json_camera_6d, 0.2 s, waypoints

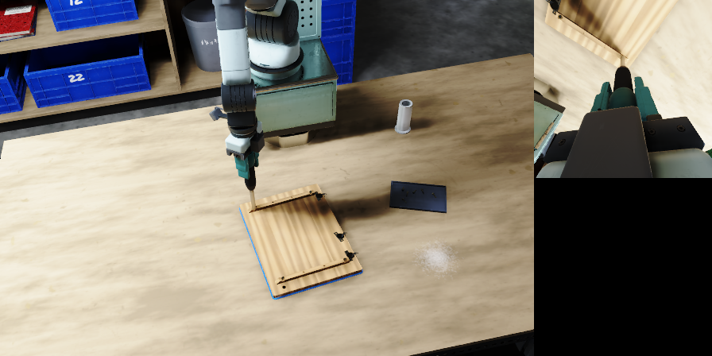R -46 -27 1432, 7 70 71, -48 65 -59, 36. Camera 1173, -6 -70 -71
{"arm": {"position": [-0.046, -0.027, 1.432], "rotation": [0.875, 0.298, -0.382, -0.479, 0.649, -0.591], "gripper": 0.036}}

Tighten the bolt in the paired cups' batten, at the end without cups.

{"arm": {"position": [-0.047, -0.026, 1.433], "rotation": [0.873, 0.298, -0.387, -0.483, 0.648, -0.589], "gripper": 0.000}}
